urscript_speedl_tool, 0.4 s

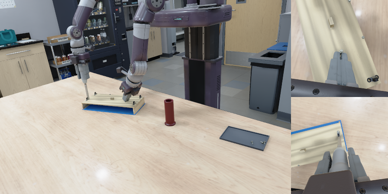R -359 315 1104, -1 100 -2, -91 0 42, 35. L -143 428 1027, -39 81 44, 74 -1 67, 2. Base. Camera 487, -4 39 92, 99 10 0

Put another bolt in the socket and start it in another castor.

speedl(in_tool([-0.004, 0.000, -0.030, 0.00, 0.00, 0.00]), a=5) # right
rq_move(255) # right
speedl(in_tool([0.000, 0.000, 0.000, 0.00, 0.00, 0.00]), a=5) # left
rq_move(241) # left
set_base([0.000, 0.000, 0.000])
